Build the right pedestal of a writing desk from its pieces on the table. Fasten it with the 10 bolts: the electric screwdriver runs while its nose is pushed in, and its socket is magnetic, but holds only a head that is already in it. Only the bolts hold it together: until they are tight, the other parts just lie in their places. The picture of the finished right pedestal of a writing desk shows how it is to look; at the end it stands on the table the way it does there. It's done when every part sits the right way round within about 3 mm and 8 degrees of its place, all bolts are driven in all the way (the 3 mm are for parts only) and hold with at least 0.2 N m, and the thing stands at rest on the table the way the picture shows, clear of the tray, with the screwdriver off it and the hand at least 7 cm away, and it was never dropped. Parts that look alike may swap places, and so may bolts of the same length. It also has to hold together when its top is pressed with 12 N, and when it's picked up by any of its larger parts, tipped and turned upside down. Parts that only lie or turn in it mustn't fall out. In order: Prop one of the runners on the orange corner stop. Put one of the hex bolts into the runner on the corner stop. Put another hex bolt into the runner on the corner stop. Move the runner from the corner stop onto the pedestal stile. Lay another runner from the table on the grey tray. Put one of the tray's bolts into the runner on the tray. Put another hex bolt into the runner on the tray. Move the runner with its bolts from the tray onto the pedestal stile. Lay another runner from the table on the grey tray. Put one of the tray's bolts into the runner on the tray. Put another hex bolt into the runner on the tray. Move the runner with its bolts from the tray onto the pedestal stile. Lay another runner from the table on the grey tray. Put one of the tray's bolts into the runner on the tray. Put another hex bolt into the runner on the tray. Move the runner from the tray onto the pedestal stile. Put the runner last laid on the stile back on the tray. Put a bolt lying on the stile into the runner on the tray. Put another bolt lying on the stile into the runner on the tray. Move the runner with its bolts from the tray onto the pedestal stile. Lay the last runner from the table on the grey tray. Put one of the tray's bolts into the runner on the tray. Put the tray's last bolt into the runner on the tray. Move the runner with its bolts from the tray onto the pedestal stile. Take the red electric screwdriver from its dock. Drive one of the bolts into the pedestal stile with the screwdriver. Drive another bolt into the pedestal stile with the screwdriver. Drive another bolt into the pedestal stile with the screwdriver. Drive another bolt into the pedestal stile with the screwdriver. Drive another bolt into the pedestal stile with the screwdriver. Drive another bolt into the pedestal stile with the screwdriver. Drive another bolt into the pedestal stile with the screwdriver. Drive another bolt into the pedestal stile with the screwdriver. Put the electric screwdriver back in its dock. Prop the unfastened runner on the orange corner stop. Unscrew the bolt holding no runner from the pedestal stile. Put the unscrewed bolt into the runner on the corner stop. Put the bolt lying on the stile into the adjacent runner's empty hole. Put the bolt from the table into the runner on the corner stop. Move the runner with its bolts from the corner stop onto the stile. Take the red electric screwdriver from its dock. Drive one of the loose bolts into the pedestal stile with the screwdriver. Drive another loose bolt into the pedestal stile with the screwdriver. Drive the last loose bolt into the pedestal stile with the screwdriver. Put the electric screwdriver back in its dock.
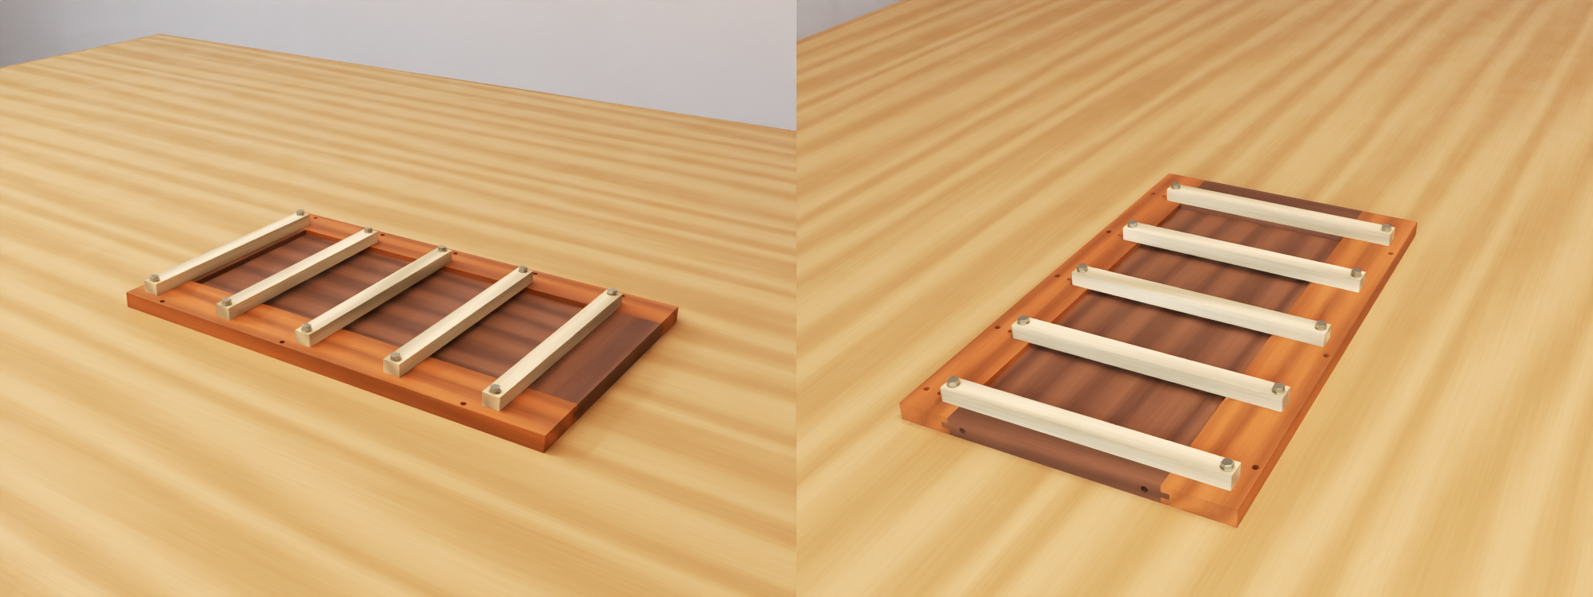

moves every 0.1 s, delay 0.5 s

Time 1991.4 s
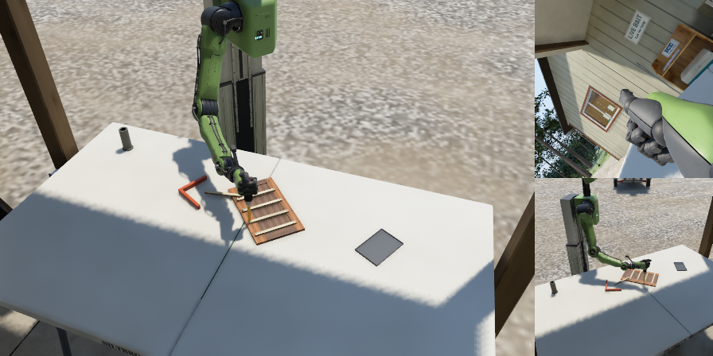C540 R500743531592488463462489408000t554600578i523535562m505531558r489529556e441735636

hold
hold
hold
hold
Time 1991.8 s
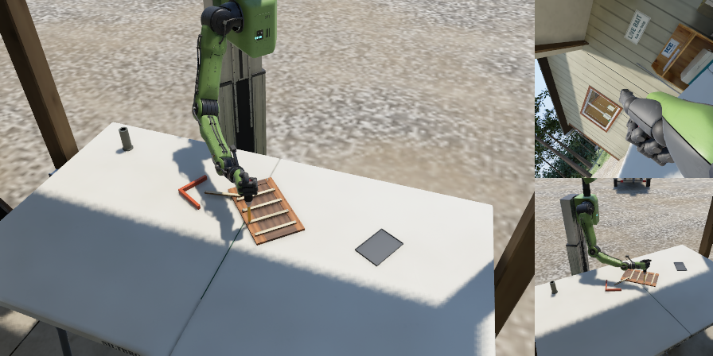C540 R500743531592488463461489408000t554600578i523535562m505531558r489529556e441735636

R499507498
hold
hold
R500506498
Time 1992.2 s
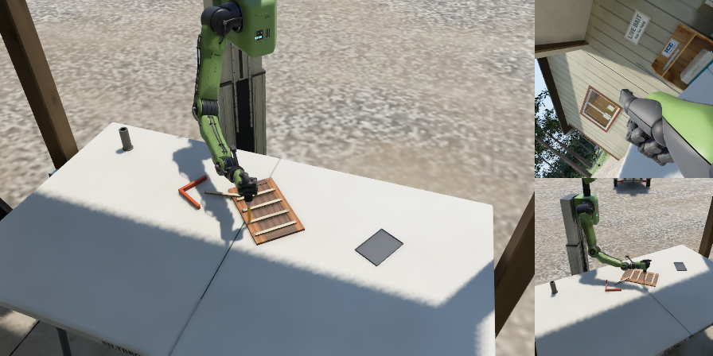C540 R500743531592488463461489408000t554600578i523535562m505531558r489529556e441735636

R500506498501500499500
hold
hold
hold
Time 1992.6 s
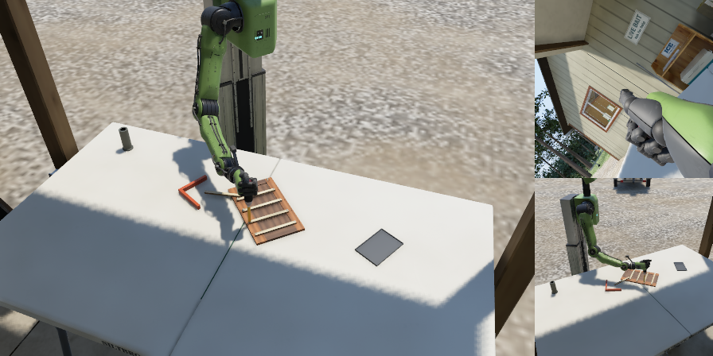C540 R500743531592488463461489408000t554600578i523535562m505531558r489529556e441735636

hold
hold
R500507498
hold
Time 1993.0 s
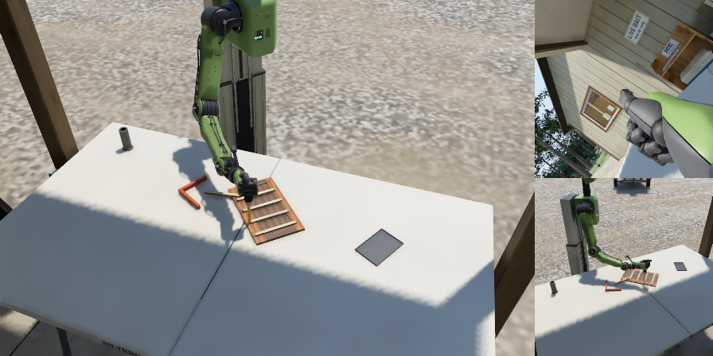C540 R500743531592488463461490408000t554600578i523535562m505531558r489529555e442735636

hold
R499506498
hold
R499507499
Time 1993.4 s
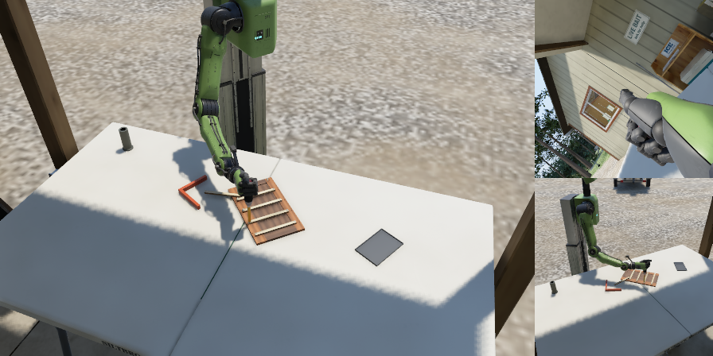C540 R500744531592488463461489408000t554600578i523535562m505531558r489529555e442735636

hold
R500507498
hold
hold
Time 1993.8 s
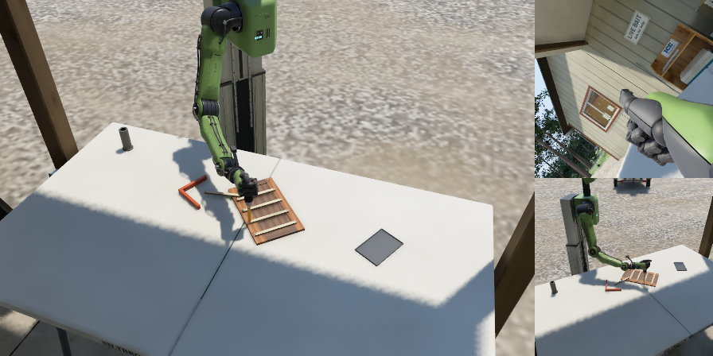C540 R500744531592488463461489408000t554600578i523535562m505531558r489529555e442735636

hold
hold
hold
hold
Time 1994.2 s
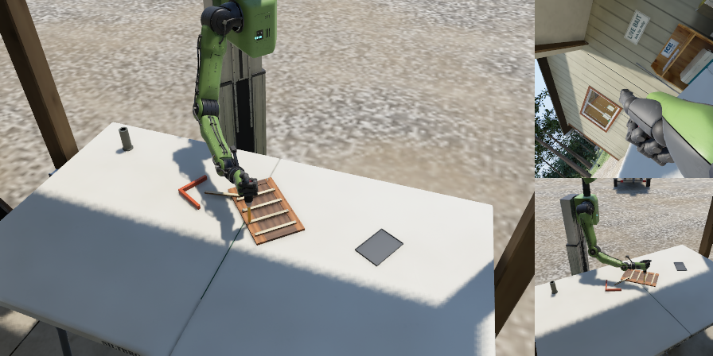C540 R501744531592488463461489408000t554600578i523535562m505531558r489529555e442735636

hold
hold
hold
hold
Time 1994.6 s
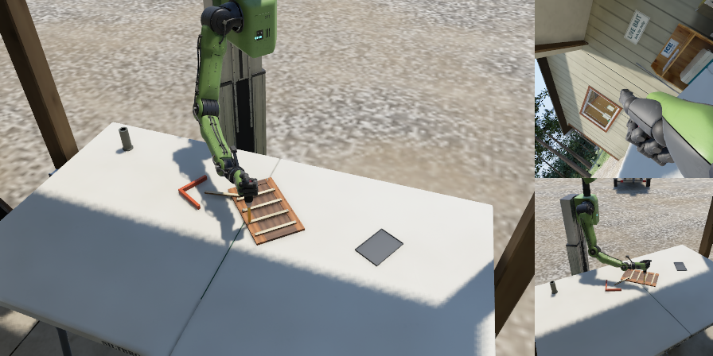C540 R501744531592488463461489408000t554600578i523535562m505531558r489529555e442735636

R500507498
hold
hold
hold
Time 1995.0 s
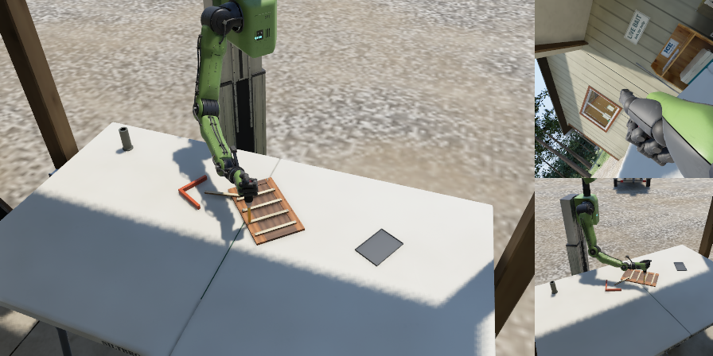C540 R500744531592488463461489408000t554600578i523535562m505531558r489529555e442735636

Rt501500500
R500507496t504499501r500503495
hold
hold
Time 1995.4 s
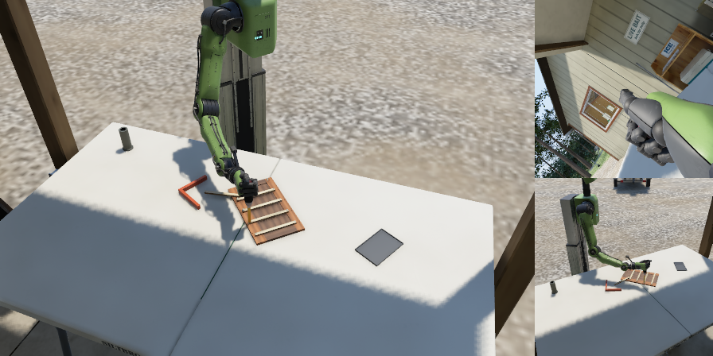C540 R501744531592488463461489408000t554600578i523535561m505531557r489529555e442735636

R500507497t503499501
Rt505497501
Rt505498501
hold
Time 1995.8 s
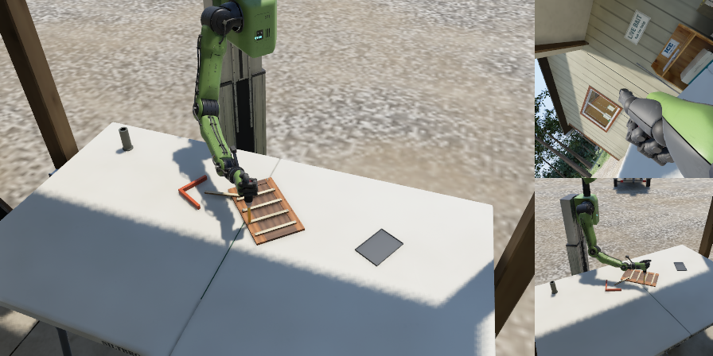C540 R500744531592488463461489408000t558599578i523535561m505531558r489529555e442735636

R499507498501500499500
hold
hold
hold
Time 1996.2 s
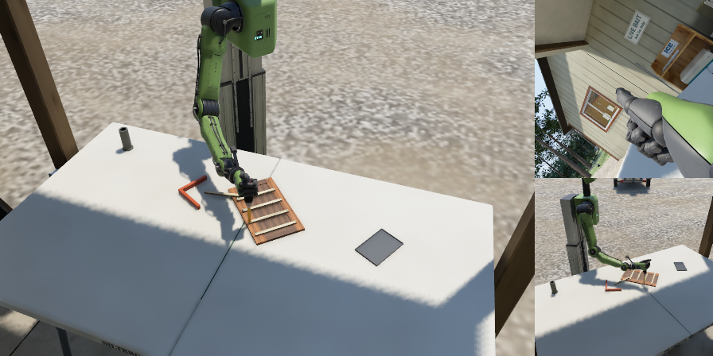C540 R501744531592488462461489408000t564596580i523535562m505531558r489529555e442735636

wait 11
R500506499
R501503502499500500500
R502501505497499501500
R502501507496499501500
R502502508496499501500
R502502508495499501500
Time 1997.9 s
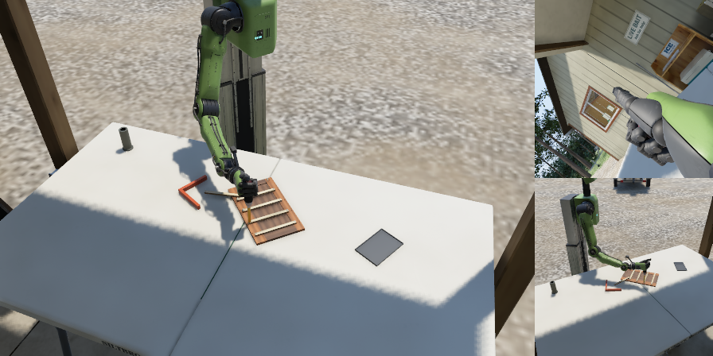C540 R501744531592488463461489408000t566595580i523535562m505531558r489529555e442735636

R503502508495499501500
R503502509495499502500
R503502509495499502500
R503502509495499502500
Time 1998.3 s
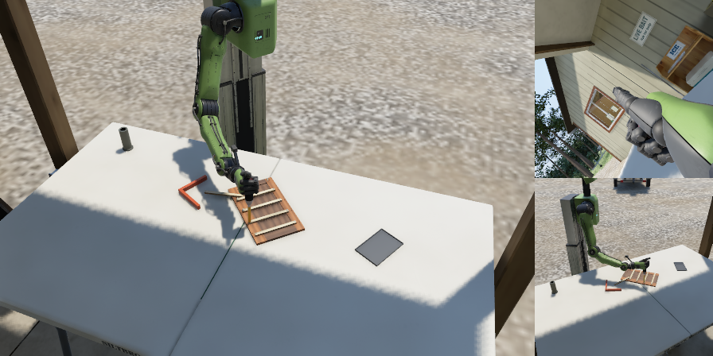C540 R502743534593488465463483409000t566595580i523535562m505531558r489529555e441735638

R503502509495500502500
R504502509494500502500
R504502509494500502500
R504502509495500502500
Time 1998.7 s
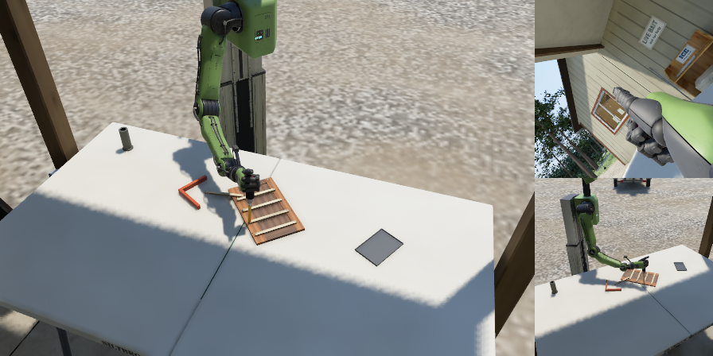C540 R503744538593487467464475410000t566595580i523535562m505531558r489529555e442736639

R504502508495500502500
R504502508495501502500
R504502508495501502500
R503502508495501502500t499500500
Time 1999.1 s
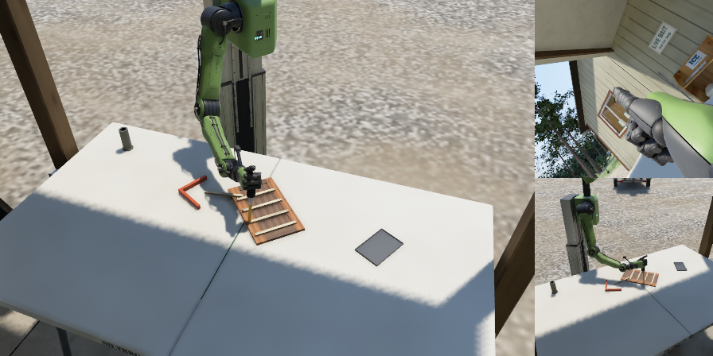C540 R504745542594487468465466413000t566595580i523535562m505531558r489529555e443737641

R503502507495501502500
R503502507495501502500
R502501507495501501500
R501499506497500501500
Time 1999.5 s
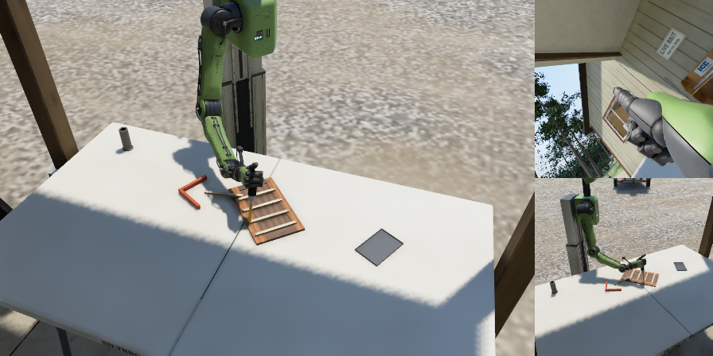C540 R506746545594488468466458416000t565595580i523535562m505531558r489529555e444738642

R501495503
R500491500501499501500
R499490498502499500500
R499493499
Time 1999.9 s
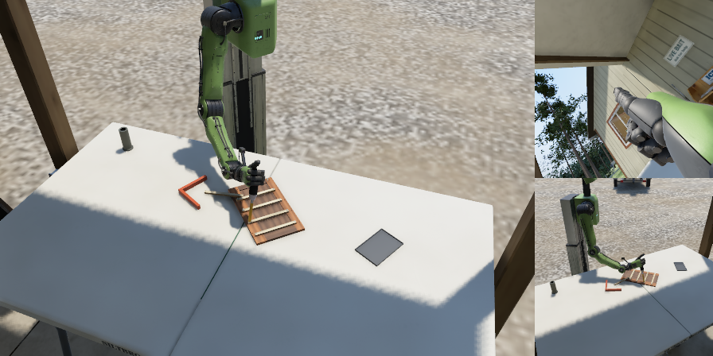C540 R507747548594487467465451420000t565595580i523535562m505531558r489529555e446738643

R499497500
hold
hold
hold
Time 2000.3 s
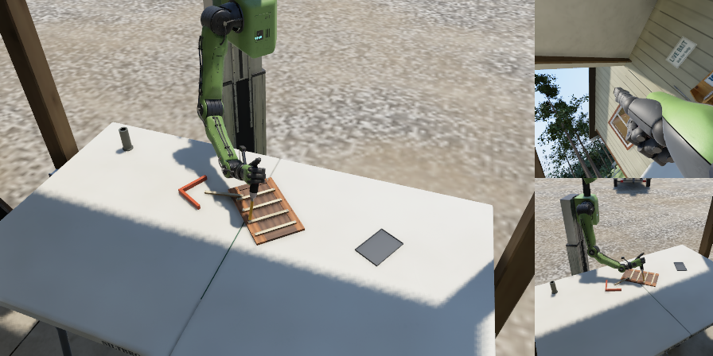C540 R507744549594487468466452419000t565595580i523535562m505531558r489529555e444738644

hold
hold
R500499501500500501500
hold
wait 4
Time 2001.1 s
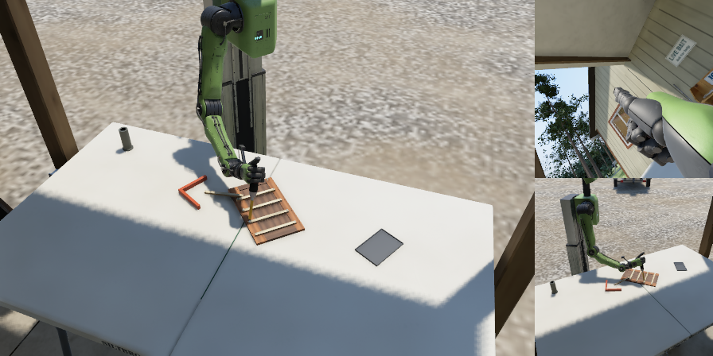C540 R507743548594487468466452419000t565595580i523535562m505531558r489529555e444738644

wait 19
R499497502
R497491506497498500500
R493485509497496499500
R487480510502493498500
R482479508508491497500
R483484503513492497500
R486489497516494497500
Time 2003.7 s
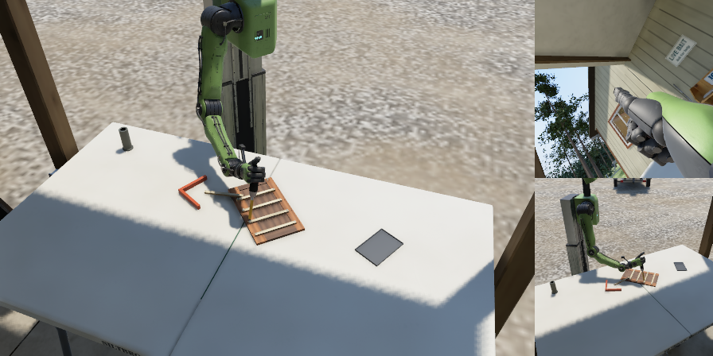C540 R507743549594487469467452419000t565595580i523535562m505531558r489529555e443738644

R488494493517497497500
R490499492517499498500
R492505491514501498500
R494510492510502499500
